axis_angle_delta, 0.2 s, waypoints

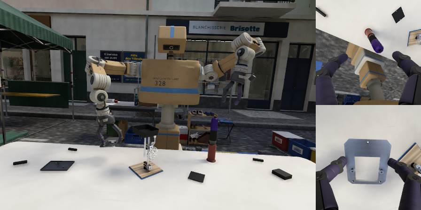R 405 -293 104, -17 20 -96, 16 97 17, 76, tips 0 -48 146, 0 44 147. L 361 304 329, 0 -19 -98, 52 -84 16, 86, tips 0 55 146, 0 -48 147. Base. Camera 1177 -37 409, -99 -3 -14, -4 100 4

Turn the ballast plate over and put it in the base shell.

right position: 0.4 2.2 4.6; rotation: 0.98 -0.06 0.20 9.8; gripper: 6.1; thumb: 0.0 3.0 -0.5; index: 0.0 -4.4 -1.3
left position: 0.5 -1.8 0.1; rotation: -0.32 0.23 0.92 16.4; gripper: 6.9; thumb: 0.0 -0.8 0.0; index: 0.0 1.1 0.0
